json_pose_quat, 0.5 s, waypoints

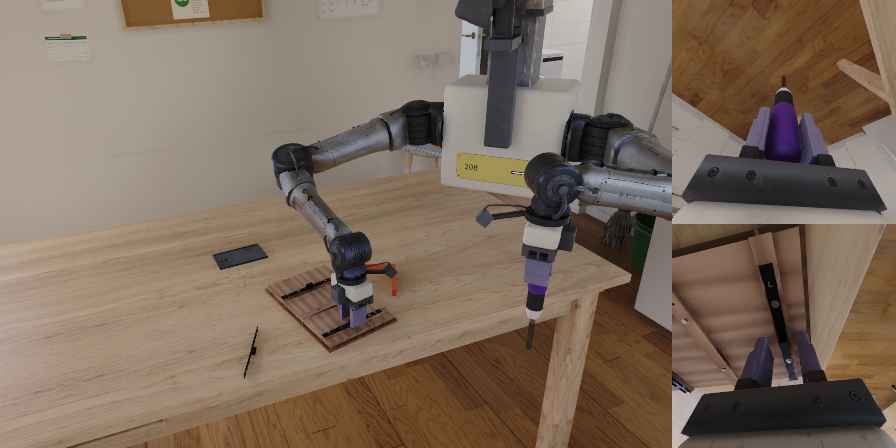R 503 -206 42, 0 0 -100, 45 90 0, 32. L 530 185 276, 0 -1 -100, -100 -2 0, 34. Base. Camera 1384 286 763, -78 -46 -43, -49 87 -4
{"right": {"position": [0.503, -0.206, 0.042], "rotation": [0.000, 0.229, 0.973, 0.002], "gripper": 0.032}, "left": {"position": [0.530, 0.185, 0.276], "rotation": [0.003, 0.715, -0.700, 0.004], "gripper": 0.034}, "base": [0.000, 0.000, 0.000]}

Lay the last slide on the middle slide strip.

{"right": {"position": [0.511, -0.214, 0.079], "rotation": [0.001, 0.279, 0.960, 0.002], "gripper": 0.046}, "left": {"position": [0.530, 0.185, 0.277], "gripper": 0.001}, "base": [0.000, 0.000, -0.001]}
